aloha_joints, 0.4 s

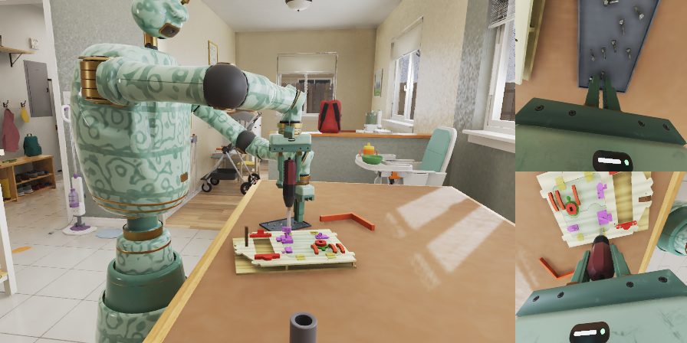R joints 94 19 -94 91 118 -103 -1, 485 -56 202, 1 -1 -100, -96 -26 -1, 34. L joints 53 16 -60 72 81 -108 114, 511 111 22, 0 0 -100, -55 83 0, 8. Torso joints 338. Base. Camera 536 -992 410, -15 97 -20, 99 15 0
[0.926, 0.272, -1.048, 1.260, 1.408, -1.892, 1.985, 0.07, 1.637, 0.339, -1.647, 1.593, 2.061, -1.790, -0.021, 0.31, 0.338, 0.000, 0.000, 0.000]

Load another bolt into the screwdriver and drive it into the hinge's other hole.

[0.918, 0.261, -1.052, 1.231, 1.381, -1.863, 1.973, 0.08, 1.632, 0.339, -1.646, 1.588, 2.061, -1.787, -0.026, 0.22, 0.338, 0.000, 0.000, 0.000]
